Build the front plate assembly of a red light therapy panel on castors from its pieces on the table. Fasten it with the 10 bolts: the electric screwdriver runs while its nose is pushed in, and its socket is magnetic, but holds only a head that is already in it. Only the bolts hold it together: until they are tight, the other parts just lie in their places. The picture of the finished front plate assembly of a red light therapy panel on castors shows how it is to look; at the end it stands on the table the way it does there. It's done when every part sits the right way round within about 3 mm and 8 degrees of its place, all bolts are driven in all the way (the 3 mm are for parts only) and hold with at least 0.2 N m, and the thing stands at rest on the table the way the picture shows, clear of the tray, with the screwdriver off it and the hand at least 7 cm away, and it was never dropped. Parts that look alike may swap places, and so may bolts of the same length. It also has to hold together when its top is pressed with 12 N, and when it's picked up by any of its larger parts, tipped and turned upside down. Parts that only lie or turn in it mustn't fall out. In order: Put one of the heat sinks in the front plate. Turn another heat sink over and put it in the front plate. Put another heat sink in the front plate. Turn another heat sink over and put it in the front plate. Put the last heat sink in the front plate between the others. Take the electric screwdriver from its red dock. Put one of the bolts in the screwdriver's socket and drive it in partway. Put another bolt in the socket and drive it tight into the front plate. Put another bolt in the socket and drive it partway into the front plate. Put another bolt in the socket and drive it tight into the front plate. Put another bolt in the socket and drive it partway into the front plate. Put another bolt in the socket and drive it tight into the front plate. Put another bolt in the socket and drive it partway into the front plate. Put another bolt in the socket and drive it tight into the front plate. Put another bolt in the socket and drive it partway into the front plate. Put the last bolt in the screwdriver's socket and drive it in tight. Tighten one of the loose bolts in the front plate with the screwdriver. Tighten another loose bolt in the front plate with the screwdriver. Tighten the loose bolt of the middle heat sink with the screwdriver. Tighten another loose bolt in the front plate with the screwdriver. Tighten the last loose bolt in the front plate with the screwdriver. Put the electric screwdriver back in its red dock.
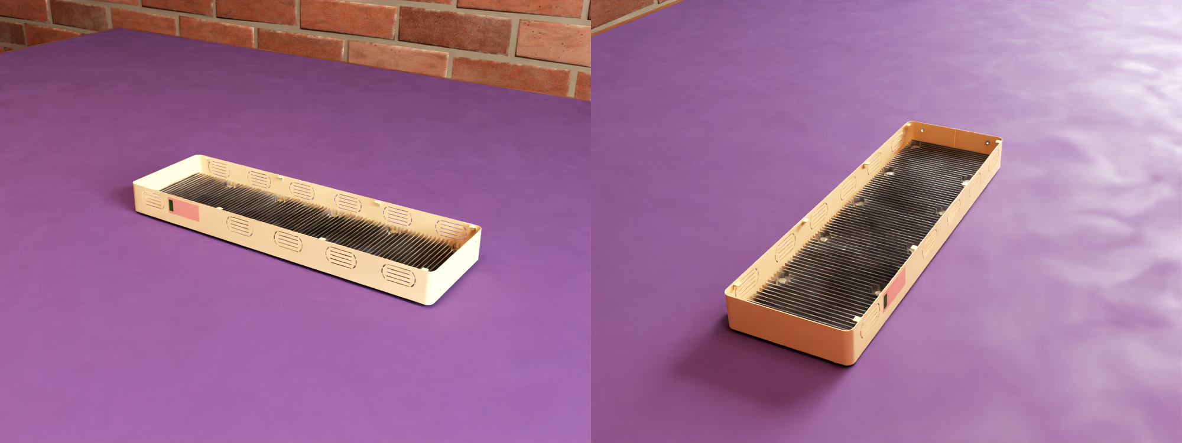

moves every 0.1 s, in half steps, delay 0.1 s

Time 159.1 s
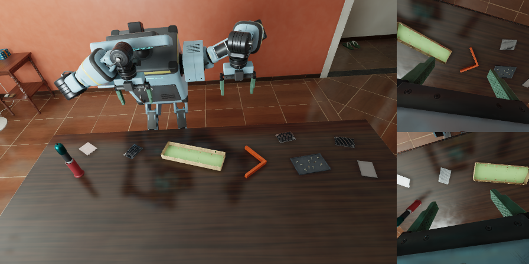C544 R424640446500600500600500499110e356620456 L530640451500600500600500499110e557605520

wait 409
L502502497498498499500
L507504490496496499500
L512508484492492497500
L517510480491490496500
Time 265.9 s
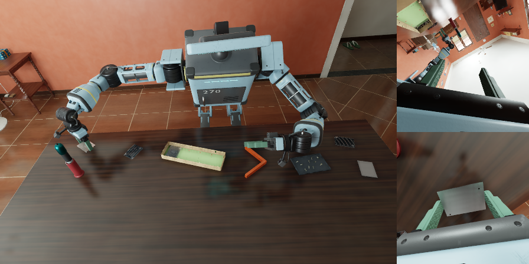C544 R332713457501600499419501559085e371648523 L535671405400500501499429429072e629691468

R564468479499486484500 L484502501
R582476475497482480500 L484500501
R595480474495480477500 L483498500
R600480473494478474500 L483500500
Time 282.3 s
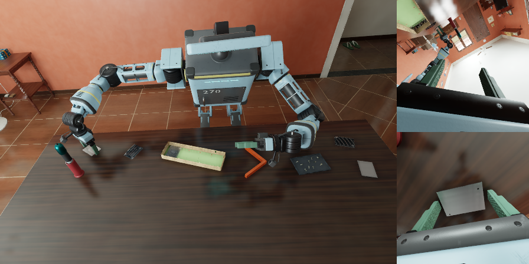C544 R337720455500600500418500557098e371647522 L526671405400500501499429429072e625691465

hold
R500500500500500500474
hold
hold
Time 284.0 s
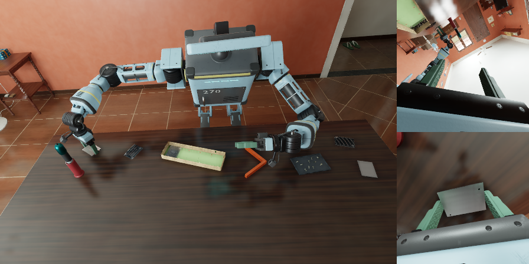C544 R337719455500600500418500557085e371647522 L525671405400500501499429429072e625691465

R503462500 L493500500
R513456495499496494500 L490500500
R530454489499492492500 L488500499
R552460483498488486500 L488500499
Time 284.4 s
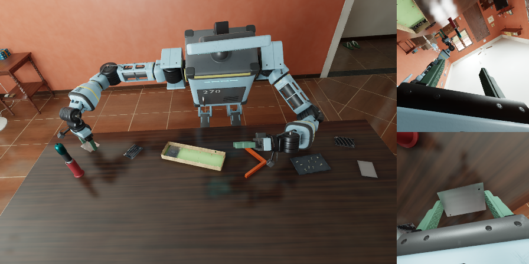C544 R339711454502600499417502555085e372646524 L523671405400500501499429429072e624691464

R572468478497484480500 L488502499
R590476473495480477500 L488502499
R601478471494478474500 L487500501
R603480472494478474500 L487500501
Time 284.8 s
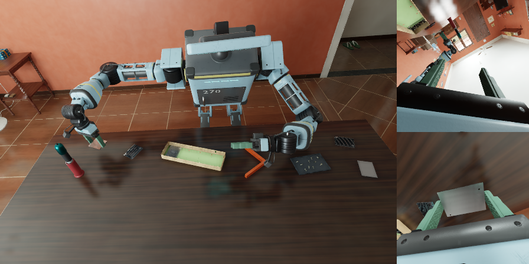C544 R356704449517599497411517543085e372645524 L521671405400500501499429429072e622692463

R603480472494476471500 L487500501
R601480471494476471500 L488500499
R605482469492478473500 L490500500
R604482471492478473500 L490500500
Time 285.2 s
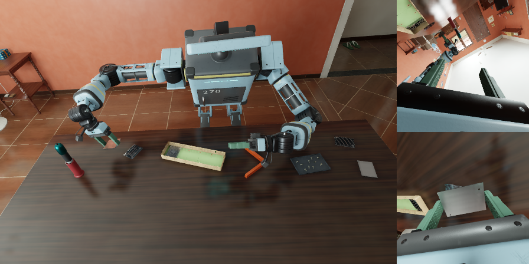C544 R379700442537593497411537526085e372646521 L518671405400500501499429429072e621692462

R604478471491478471500 L490500500
R602478470488480472500 L493500500
R601478471487482474500 L494500498
R601476471484482474500 L494500501
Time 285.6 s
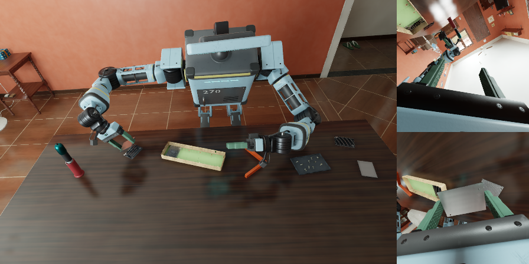C544 R402695436556583498418556508085e372647516 L516671405400500501499429429072e620692461

R600476473482482473500 L494500501
R600478473482484473500 L494500501
R602478474482484473500e506504467 L496500499
R600476473482484473500 L496500499e494502498
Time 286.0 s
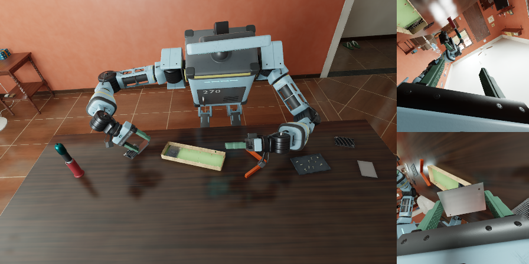C544 R425690430572570496430571490085e372650509 L515671405400500501499429429072e619692461

R600478470482484473500e511510454 L494502501
R598480469482484473500 L493504503
R597476466480486473500 L494496501
R596482468480490473500e516518450 L493504500
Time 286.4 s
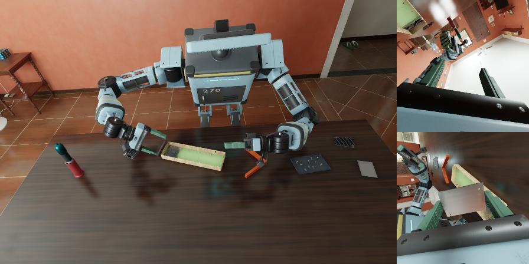C544 R447685423585553498448581471085e375652499 L514671406400500501499429429072e618691461

R597478470478492472500 L494500498
R597476470477494474500 L496500499
R600476470477494474500 L497494500
R599478467477494474500 L494500501
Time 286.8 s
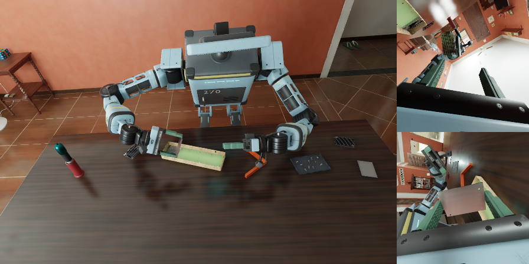C544 R469680416594535496467583455085e379657488 L512671405400500501499429429072e617692460

R597476466475494473500 L494502501
R598474469476494471500 L494500501
R593472473478496472500e551538445 L496500499
R582476475480496476500 L496500499
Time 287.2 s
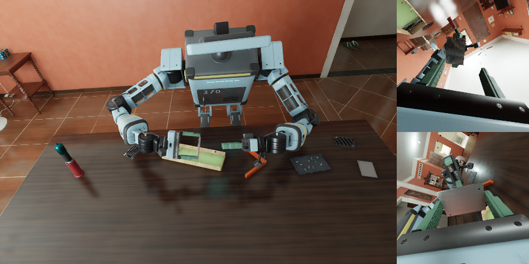C544 R490675409599514497487578439085e388666474 L511671406400500501499429429072e617692460

R569482478484496481500 L494500501
R549488486489498487500
R531490490491500491500 L497500500
R515496496
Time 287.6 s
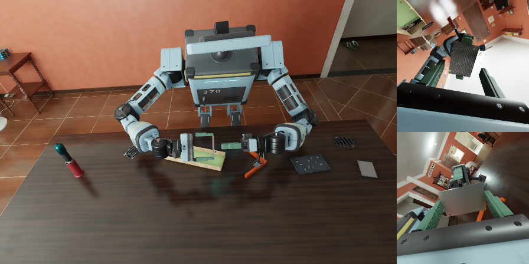C544 R504671405600501498498572431085e399673465 L510671405400500501499429429072e616692459

hold
hold
hold
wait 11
L500500500500502500496
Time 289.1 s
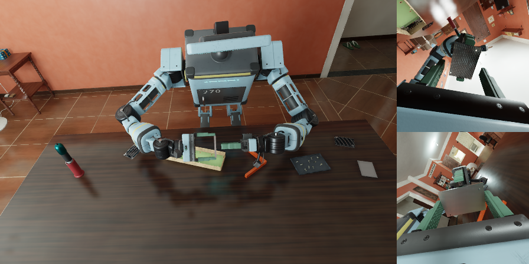C544 R505670405600500498499571430085e400674465 L510671406400500501499429429072e616692459

L497498500
L494498498
L488500499
L484500498
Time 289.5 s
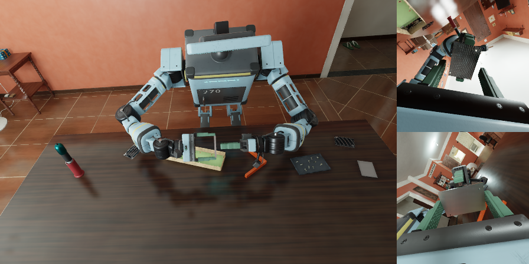C544 R505670405600500498499571430085e400674465 L509671405400500501499429429068e615692459

L481500499
L480500498
L484500498
L488500499
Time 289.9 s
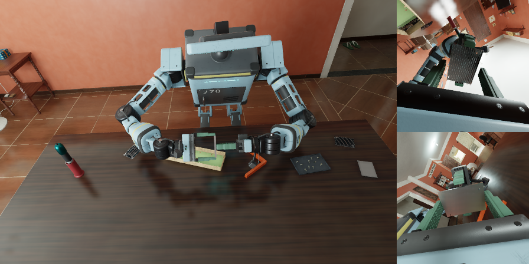C544 R505670405600500498499571430085e400674465 L505671405400500502499429429068e613692457

hold
hold
L500498500502500501477
hold
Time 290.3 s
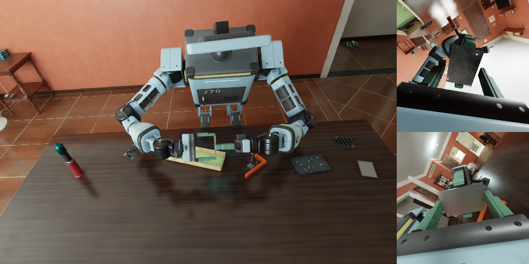C544 R505670405600500498499571430085e400674465 L504671405400500501499430429068e612692457

L500500500
hold
hold
hold
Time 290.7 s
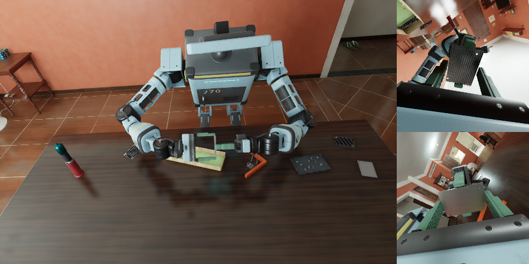C544 R505670405600500498499571430085e400674465 L504671405400500501499430429057e611692457

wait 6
R500500500500500500514
R500500500500500500511
hold
hold
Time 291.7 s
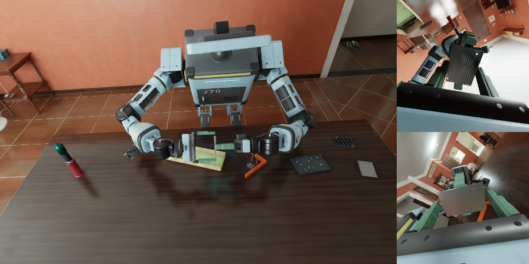C544 R505670405600500498499571430097e400674465 L504671405400500502499430429056e611692457

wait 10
R496500499 L503500500
R490500500 L504500501
R483500500 L510500500
R473500500 L517500500498500499500
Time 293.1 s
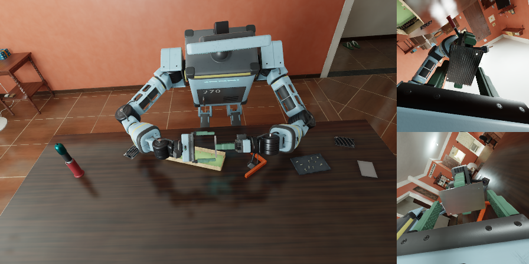C544 R504670405600500498499571430096e399674465 L505671405400500501499430429056e612692457

R462502502502500501500 L520504502496502495500
R451506507505500506500 L518510505493502490500
R439512513511502513480 L510516510486504482500
R431520522517504522500 L500522514481506472500
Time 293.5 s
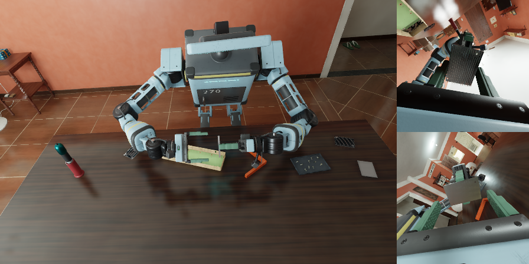C544 R496671405600502498497572431096e395672469 L508672405400504502496428431056e615691458

R422528531525506530500 L493528517477506464500
R416534536532508538500 L490532517473506462500
R412538538534510541500 L489534519472508460500
R410536537534510541500 L489534522473510459500
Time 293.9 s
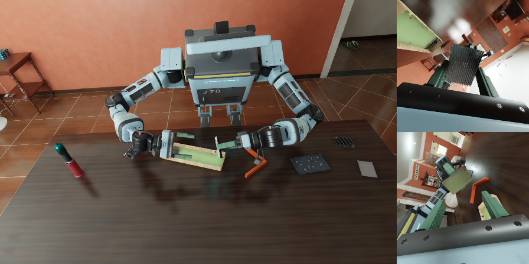C544 R479677412597524496478581446076e384662480 L508678409404529504474421445056e618682454

R410536537534512541500 L491534520476512458500
R407538537533516543500 L492532519476516458500
R406538539529520542500 L492532519477518459500
R402538538529524542500 L492532519477518459500
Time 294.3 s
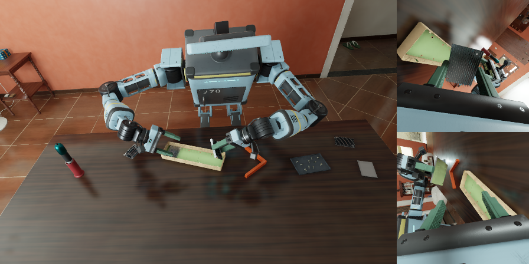C544 R459685420584554496447580471076e377654491 L505685413418557504445424465056e616671449

R402538538528524544500 L492530519478520458500
R402536538526526543500 L495528518480522459500
R402534538524528542500 L495528518482522460500
R403532537522528542500 L493528520484524460500
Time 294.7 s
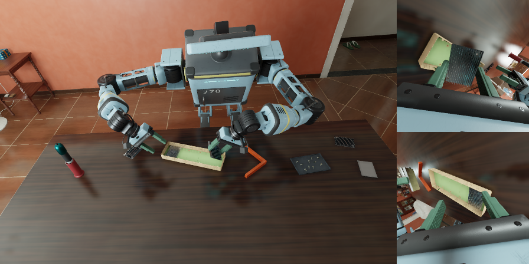C544 R437693429562578496422562499076e374650503 L504692418440580503420441487056e608662443

R404530535516530543500 L493528520487526459500
R403530537513532544500 L495528521490526459500
R405530538512534542500 L495526521492526460500
R409528536508534540500 L496524519492526460500
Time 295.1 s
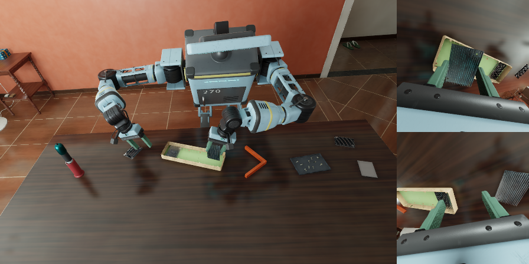C544 R416701437533594497409532527076e372648512 L503699422469595503405469509056e594655438

R415530533509530536500 L497526515493524465500
R432534528506522529500 L497526510495518472500
R453536518505516521500 L500526507497514480500
R476534510504510512500 L500522503498508489500
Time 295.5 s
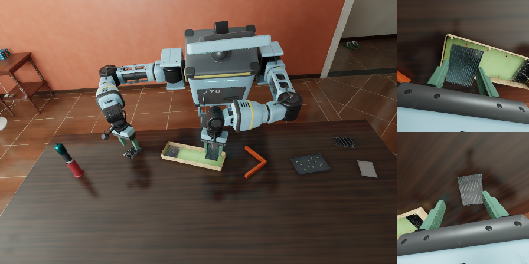C544 R397708445506600498413506548076e372647519 L502705425495600501404495527056e581651437

R489530505 L500518500
R497522500 L499514502
R500512500 L499508502
hold
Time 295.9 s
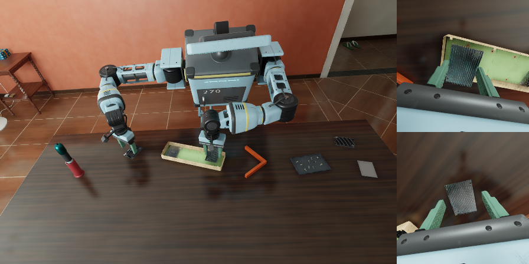C544 R394714446501600500415501552076e372647520 L502709426500600500405500530056e578652437

hold
R500500500
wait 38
L500502500
L498504499
L500506497
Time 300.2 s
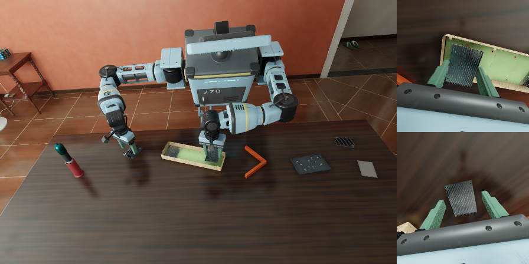C544 R394715446501600500415501552076e372647519 L502709426500600500405500530056e578652437

L500508497
L500510497
L500512497
L500512497
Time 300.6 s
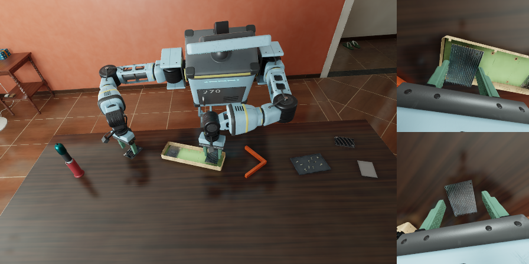C544 R394715446501600500415501552076e372647519 L502711425500600500405500530056e578653437

L498512499
L500510500
L500510500
L500510500
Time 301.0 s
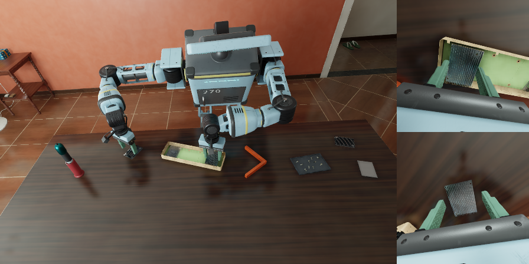C544 R394715446501600500415501552076e372647519 L502713425500600501405500530056e578654437

L500512500
L500512500
L498512499
L498512499
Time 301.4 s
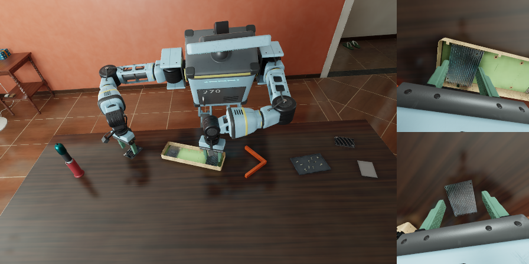C544 R394715446501600500415501552076e372647519 L502716425500600500405500530056e578656438

L500512500
L500508500
L500504500
L500502500
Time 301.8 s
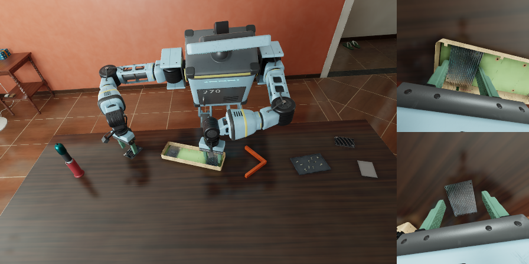C544 R394715446501600500415501552076e372647519 L501718425500600500405500530056e577657438

L500502500500502500514
L500502500500502500506
hold
hold
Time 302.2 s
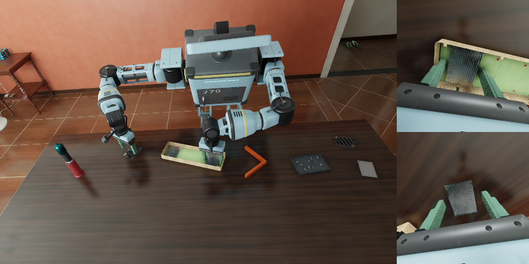C544 R394715446501600500415501552076e372647519 L501719425500600500405500531066e577657438

hold
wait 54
R500500500500500500492
R503502502
R507506507
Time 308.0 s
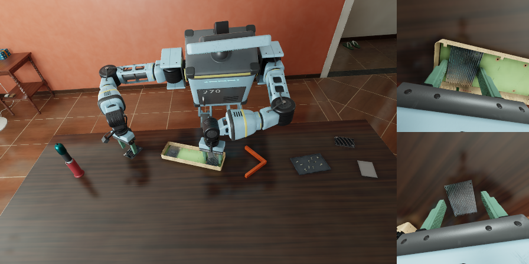C544 R394715446501600500415501552068e372647519 L501719425500600500405500531062e577657438

R510510510
R512514511
R510518507
R502518504
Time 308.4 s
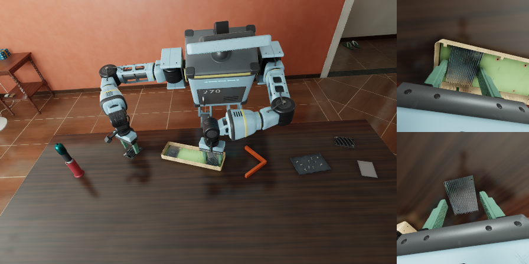C544 R396717448501600500415501552068e371647520 L501719425500600500405500531062e577657438

R499516502
R500510500
R501506498
hold
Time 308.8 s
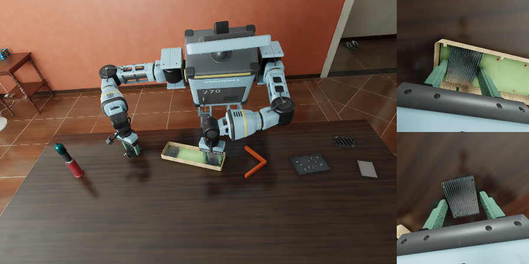C544 R396720448501600500415501552068e371647520 L501719425500600500405500531062e577657438

R500500500
R500498500500500500477
hold
R500500500
hold
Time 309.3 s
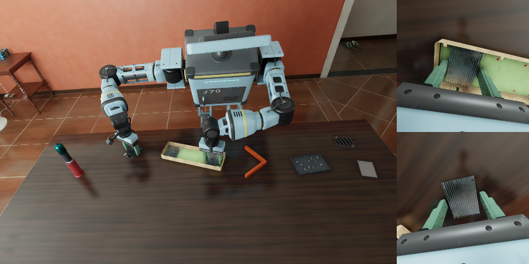C544 R396720448501600500415501552068e372647520 L501719425500600500405500531062e577657438

hold
hold
hold
hold
hold
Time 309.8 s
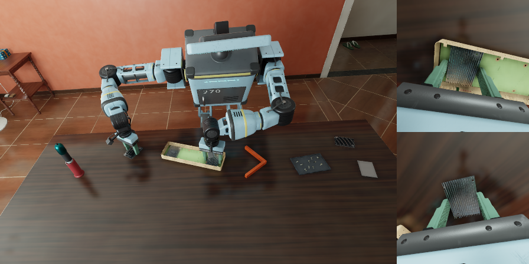C544 R396720448501600500415501552056e372647520 L501719425500600500405500531062e577657438

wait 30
L500498500
R500496500 L502494501
R500490500 L502486501
R500480500 L502474501
R502472501 L500464503
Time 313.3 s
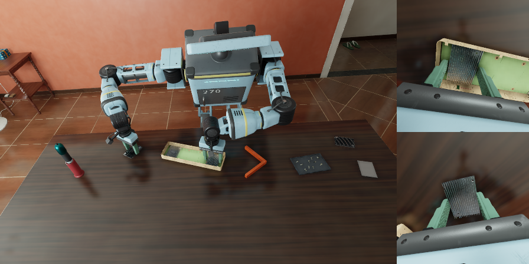C544 R396719448501600500415501552056e371647520 L502716425500600500405500531062e577656438

R504466501500498500500 L509458501500498500500
R507464500500494500500 L521456498500494500500
R514468498502482501500 L540464496501490498500
R523476495500472500500 L556476493501484498500
